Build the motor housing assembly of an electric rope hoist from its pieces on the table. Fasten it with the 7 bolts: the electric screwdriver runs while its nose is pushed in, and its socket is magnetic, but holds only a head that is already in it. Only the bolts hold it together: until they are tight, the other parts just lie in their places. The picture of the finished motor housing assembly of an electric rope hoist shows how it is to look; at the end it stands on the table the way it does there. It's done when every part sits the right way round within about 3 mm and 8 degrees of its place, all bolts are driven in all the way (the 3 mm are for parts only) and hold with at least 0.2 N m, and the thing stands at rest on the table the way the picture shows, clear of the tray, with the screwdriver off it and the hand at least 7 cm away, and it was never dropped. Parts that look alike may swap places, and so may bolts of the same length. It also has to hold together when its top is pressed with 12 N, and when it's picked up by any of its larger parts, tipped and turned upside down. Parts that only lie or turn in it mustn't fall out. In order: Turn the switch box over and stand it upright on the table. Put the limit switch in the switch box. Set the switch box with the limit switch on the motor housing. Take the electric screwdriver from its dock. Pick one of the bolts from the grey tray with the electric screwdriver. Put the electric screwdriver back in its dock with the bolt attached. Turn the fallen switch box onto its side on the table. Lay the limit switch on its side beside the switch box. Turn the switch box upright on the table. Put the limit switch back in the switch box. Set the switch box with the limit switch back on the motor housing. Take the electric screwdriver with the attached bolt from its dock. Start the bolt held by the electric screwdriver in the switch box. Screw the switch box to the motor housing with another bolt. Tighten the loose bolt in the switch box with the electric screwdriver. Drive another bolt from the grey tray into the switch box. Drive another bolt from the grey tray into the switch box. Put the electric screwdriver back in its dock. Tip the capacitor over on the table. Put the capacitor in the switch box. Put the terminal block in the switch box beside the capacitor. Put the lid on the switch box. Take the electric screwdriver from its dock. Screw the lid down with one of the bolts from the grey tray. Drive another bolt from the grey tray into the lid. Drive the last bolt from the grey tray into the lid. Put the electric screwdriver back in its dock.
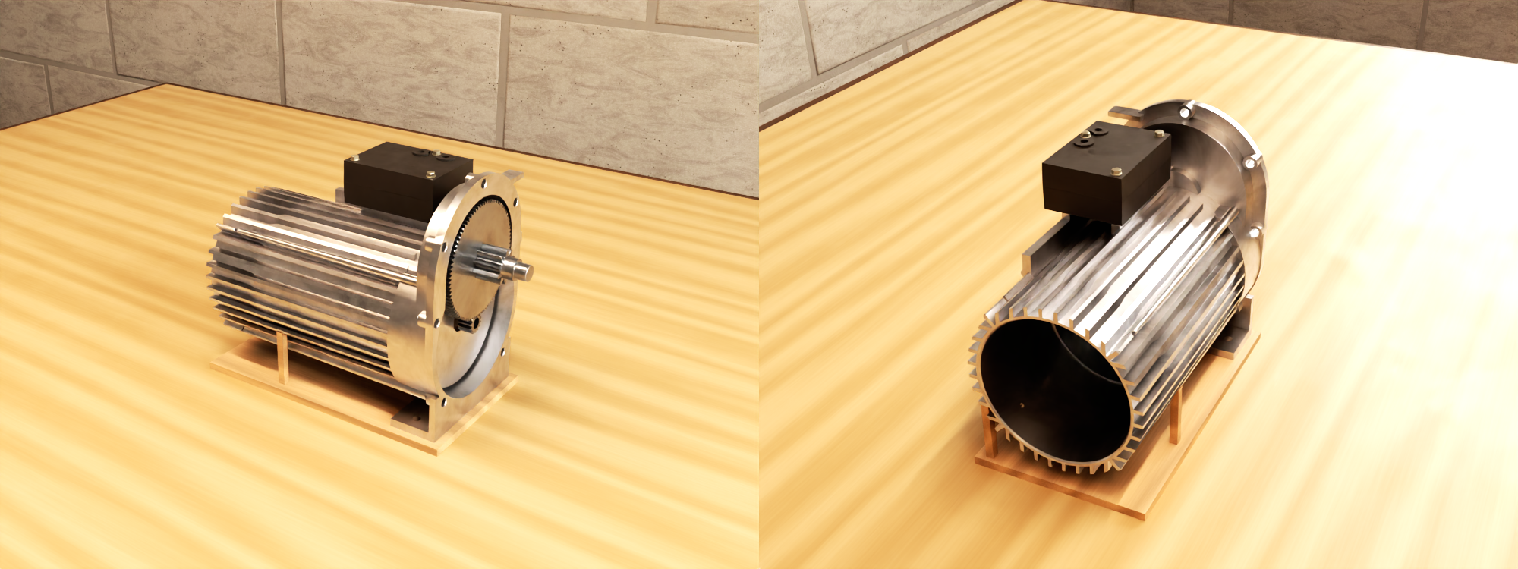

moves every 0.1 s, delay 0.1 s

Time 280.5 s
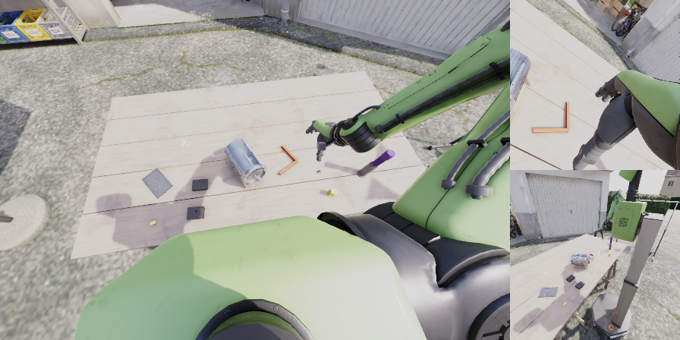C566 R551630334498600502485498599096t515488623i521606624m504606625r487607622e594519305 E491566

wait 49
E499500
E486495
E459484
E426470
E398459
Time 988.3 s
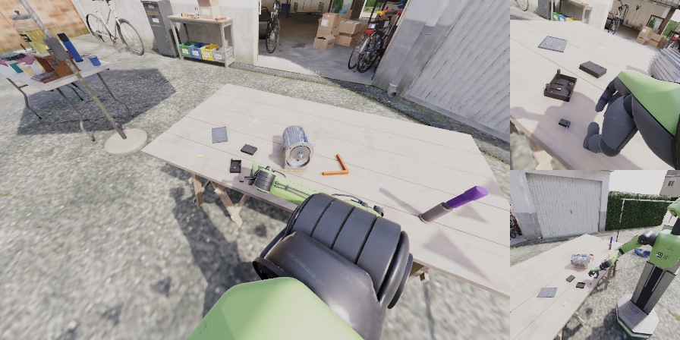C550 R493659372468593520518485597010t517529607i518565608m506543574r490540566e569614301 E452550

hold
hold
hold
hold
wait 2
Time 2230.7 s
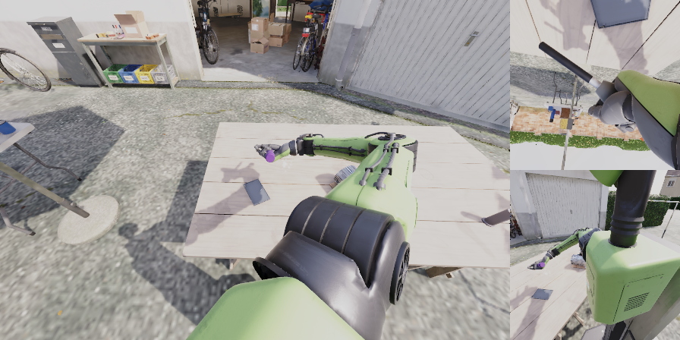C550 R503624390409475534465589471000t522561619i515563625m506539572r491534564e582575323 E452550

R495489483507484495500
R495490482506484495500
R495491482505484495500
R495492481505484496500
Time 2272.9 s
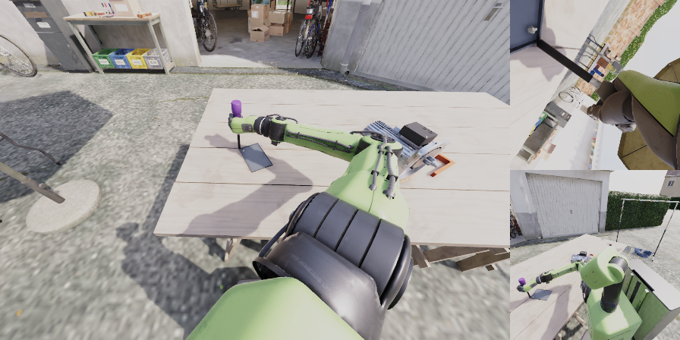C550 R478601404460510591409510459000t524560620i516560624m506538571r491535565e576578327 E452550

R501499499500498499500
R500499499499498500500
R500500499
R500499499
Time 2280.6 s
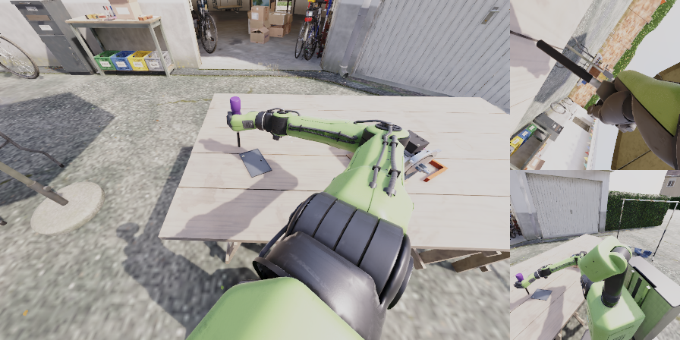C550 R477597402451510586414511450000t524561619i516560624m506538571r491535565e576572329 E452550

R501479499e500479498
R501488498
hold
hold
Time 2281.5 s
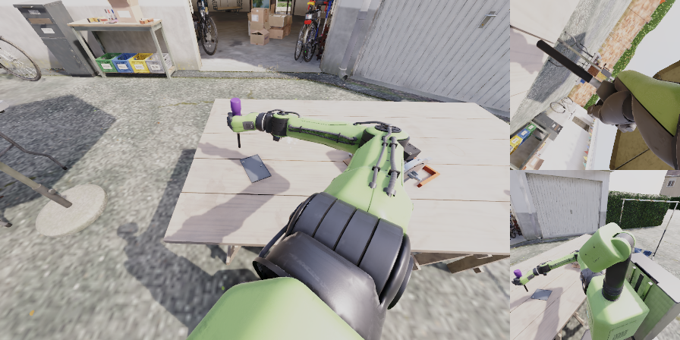C550 R477598402451510587414511450000t525561619i516560624m506538571r491535565e577572329 E452550

R503507500500503500500
R505517501500505500500
R507529501500508500500
R509537501499510500500
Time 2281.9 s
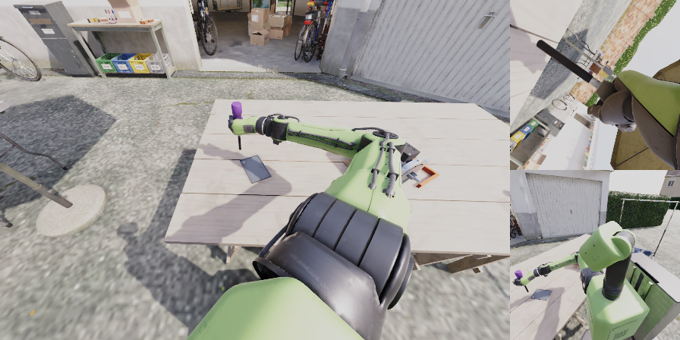C550 R478603403454510588412511453000t525561619i516560624m506538571r491535565e577577327 E452550

R507532500499509500500
R504524498499506500500
R502512497499503499500
hold
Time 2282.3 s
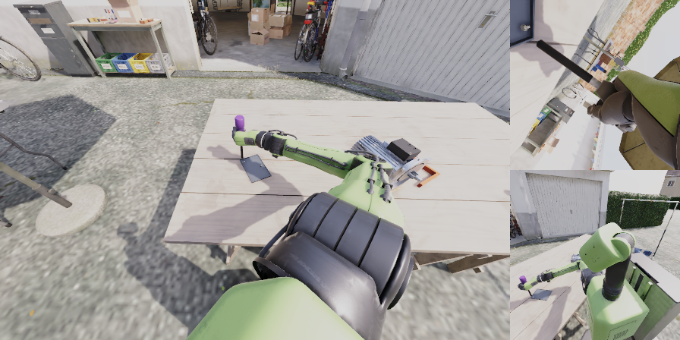C550 R481616403466510593407511465000t525561619i516560624m506538571r491535565e574592321 E452550

hold
R500499499499500500500
hold
hold
Rt488524483
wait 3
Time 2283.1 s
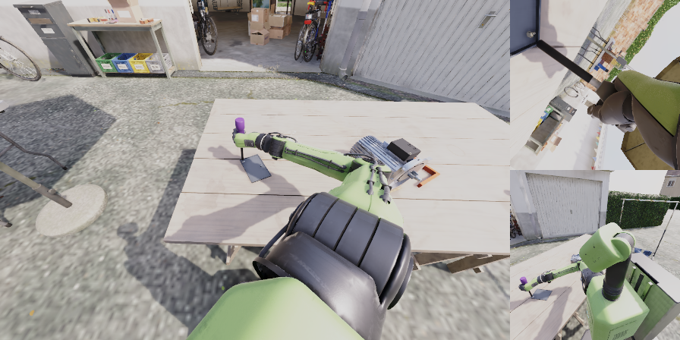C550 R482617403467510594407511466000t524561619i516560624m506538571r491535565e574592321 E452550

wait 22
R502500501
R505502504499501500500
R505503504
R502504501499502500500
R501503500
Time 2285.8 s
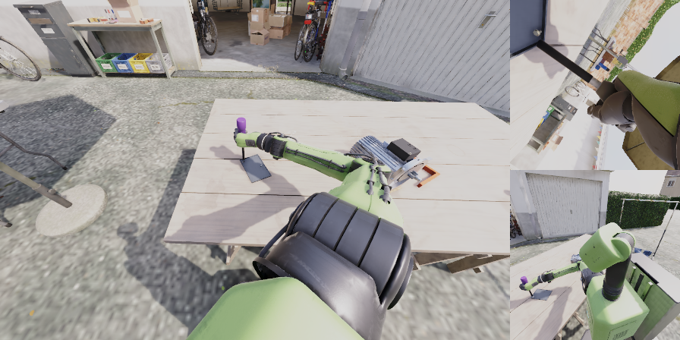C550 R483619404468511594406511466000t524561619i516560624m506538571r491535565e574593321 E452550

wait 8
R500499499
hold
R500500499
R501501499
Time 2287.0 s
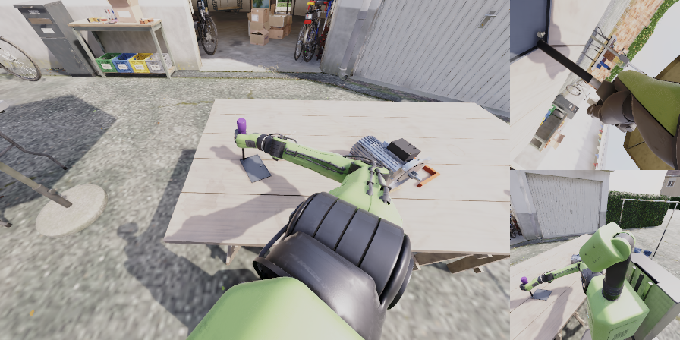C550 R483620404469511594406511468000t524561619i516560624m506538571r491535565e574594320 E452550

R500501499
R500500498
R500499497500498500500
R501499496500496499500
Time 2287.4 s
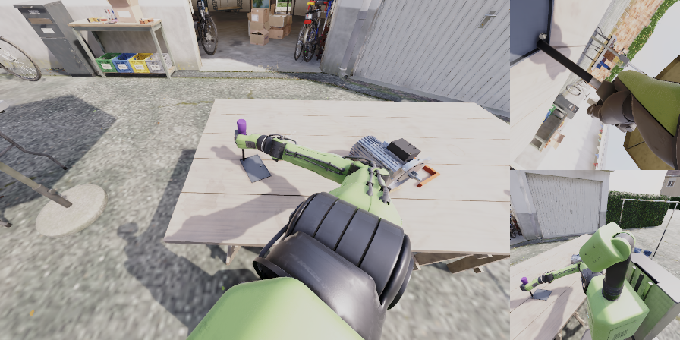C550 R483620404469511594406511468000t524561619i516560624m506538571r491535565e574594320 E452550

R501499495499496499500
R500499495499497500500
R500499495499497500500
R500499495499497500500
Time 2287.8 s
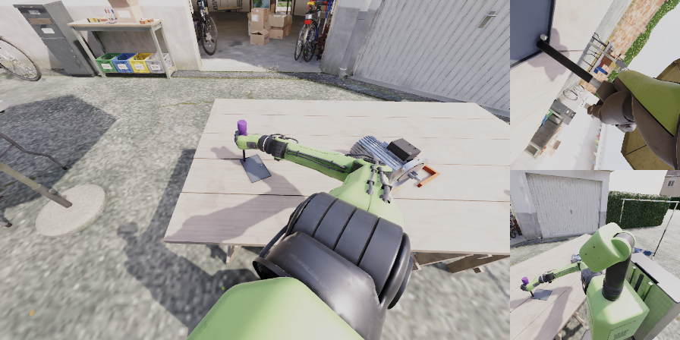C550 R483620402464511593408511463000t524561619i516560624m506538571r491535565e575592320 E452550

R500499497499498500500
hold
R501496500500499499500
R500493500500498499500
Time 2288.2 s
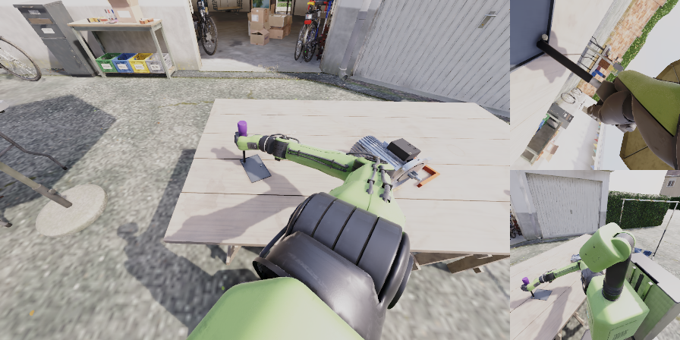C550 R483620401461511591409511460000t524561619i516560624m506538571r491535565e576591320 E452550

R496493493499496500500
R490495483499494500500
R491497484499495500500
R496498492r500502495
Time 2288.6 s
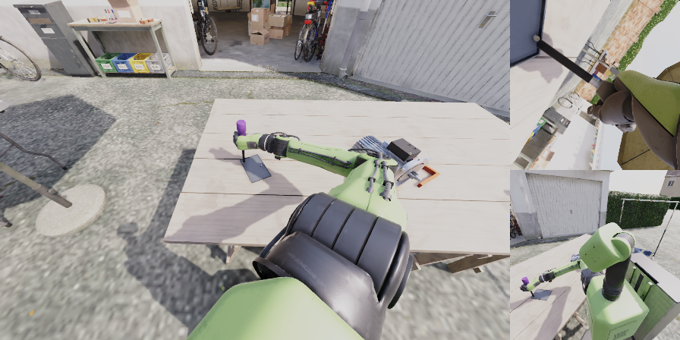C550 R481618398456511589412511455000t524561619i516560624m506538571r491535565e577588321 E452550

hold
hold
hold
hold
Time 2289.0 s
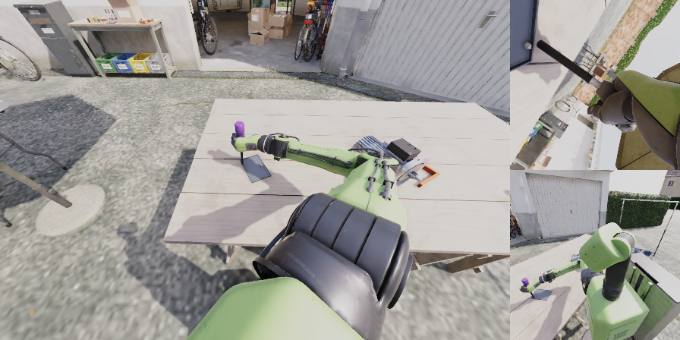C550 R480618396454512588412511453000t524561619i516560624m506538571r491534564e577587321 E452550

hold
hold
hold
hold
hold
hold
hold
hold
hold
Rt487524483
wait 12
R501499500
R503499504500501499500
R505500507500502499500
R504500505
R502501501
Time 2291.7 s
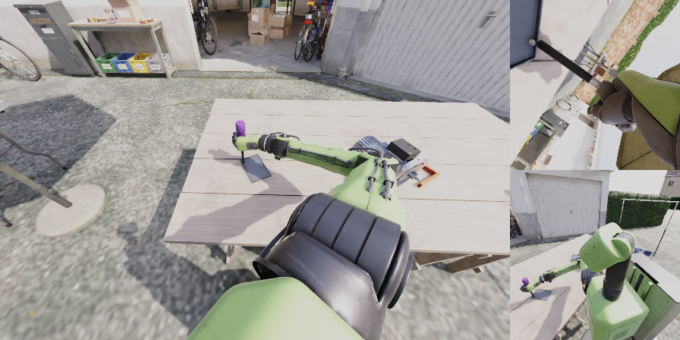C550 R481618398456512589412512454000t524561619i516560624m506538571r491534564e577587322 E452550

hold
hold
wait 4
R499499500500501500500
hold
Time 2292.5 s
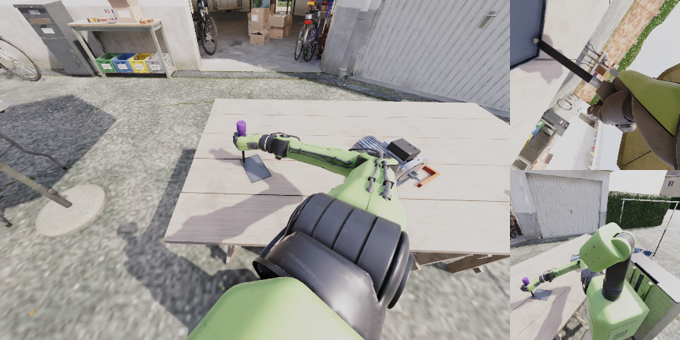C550 R482619398456512589412512455000t524561619i516560624m506538571r491534564e577588321 E452550

R500499499
R500499499499500500500
hold
hold
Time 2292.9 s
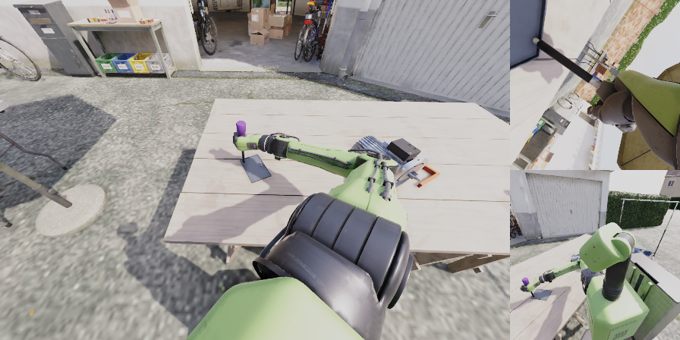C550 R481619399457511589411512455000t524561619i516560624m506538571r491534564e577588321 E452550

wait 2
R500500499
R501502499
R501502499500501500500
hold
R500500499
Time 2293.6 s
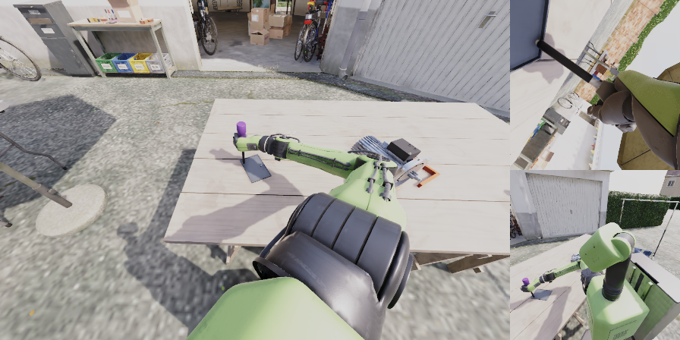C550 R482620398457511590411511456000t524561619i516560624m506538571r491534564e577590320 E452550

hold
hold
hold
hold
hold
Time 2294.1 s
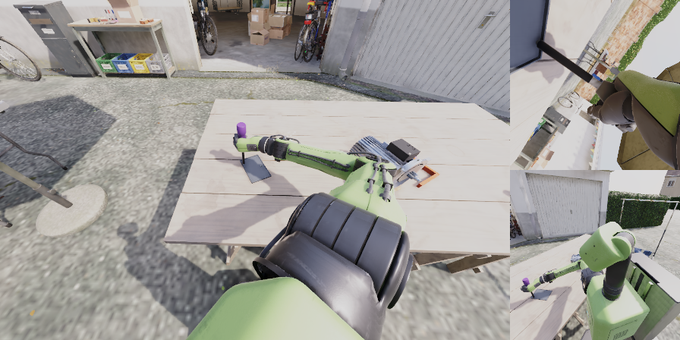C550 R482620398457511590411511456000t524561619i516560624m506538571r491534564e576590320 E452550

hold
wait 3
R500500504499504500500
R500500508499508500500
R499499506500507500500
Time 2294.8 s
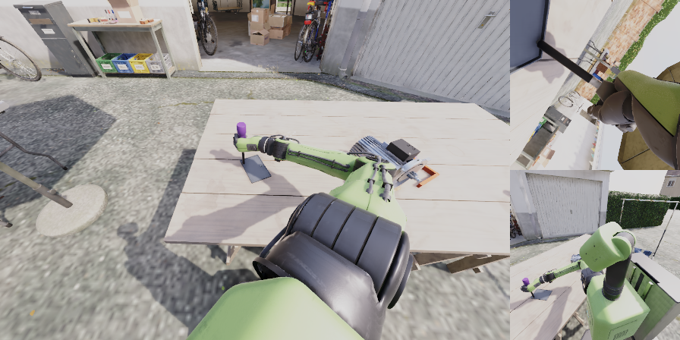C550 R482620399460511591410511459000t524561619i516560624m506538571r491534564e576591320 E452550

R498499503500504500500
R498499500500502500500
R498500499
R498499499500501500500
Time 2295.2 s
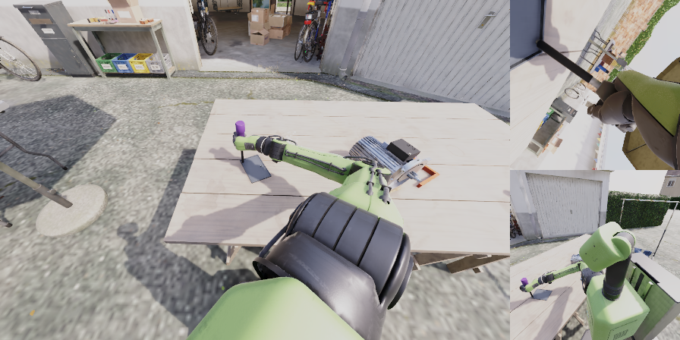C550 R482620401467511594407511465000t524561619i516560624m506538571r491534564e575594319 E452550

hold
hold
hold
R500498499
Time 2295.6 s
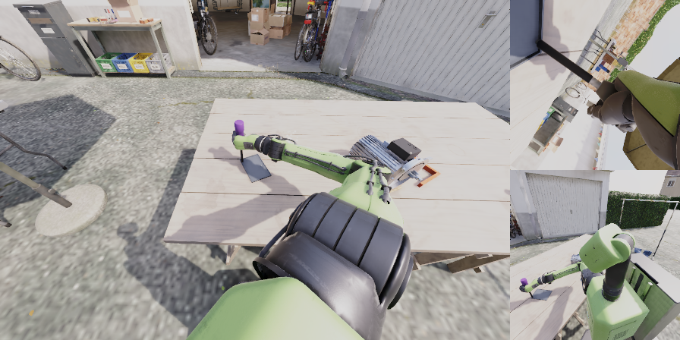C550 R481619401467511594407512466000t524561619i516560624m506538571r491534564e575593320 E452550

R499496499500499500500
R499495499
R500495499
R499497497499499500500
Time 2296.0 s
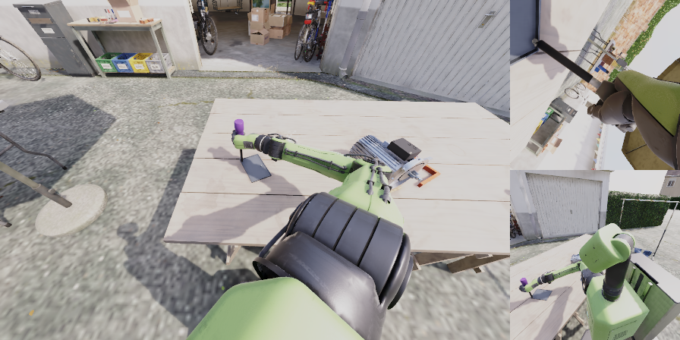C550 R481618401466511594407512465000t524561619i516560624m506538571r491534564e575593320 E452550

R497499494499498500500
R498500495
hold
hold
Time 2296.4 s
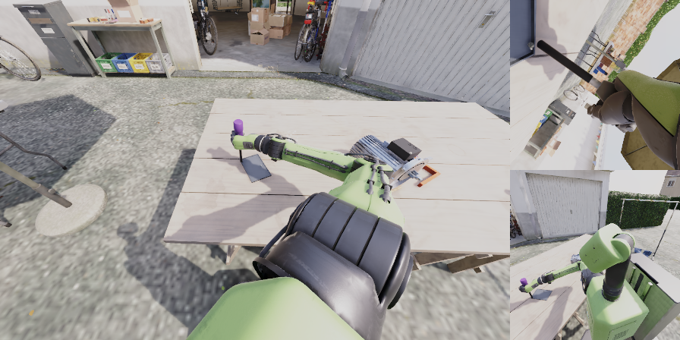C550 R480618399465511593408512464000t524561619i516560624m506538571r491534564e575592320 E452550

hold
R500499499
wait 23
R500497499500499500500
R500491500500498500500
R500488500499497500500
hold
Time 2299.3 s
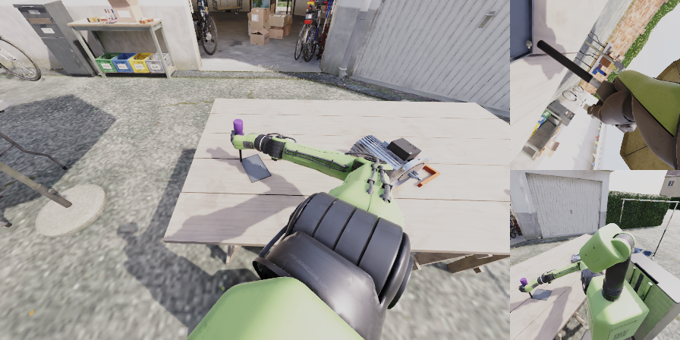C550 R480617399463511592408512462000t524561619i516560624m506538571r491534564e575591321 E452550

R500498499
hold
hold
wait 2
R500499499500499499500
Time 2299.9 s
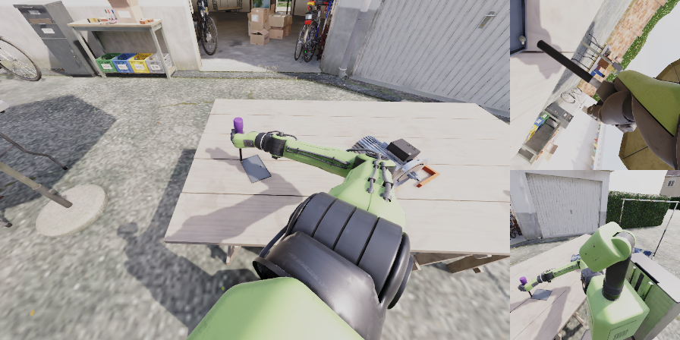C550 R480615399462511592409511461000t524561619i516560624m506538571r491534564e576589322 E452550

R501500499503497497500
R503500499505495495500
R504501497508493493500
R505501496510492491500
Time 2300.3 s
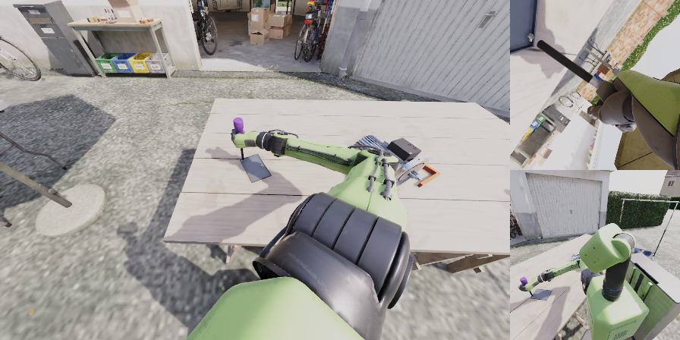C550 R480615399457508590412519456000t524561619i516560624m506538571r491534564e577586322 E452550

R506501495510491491500
R506501495510490491500
R505500495510490492500
R504500495510490492500
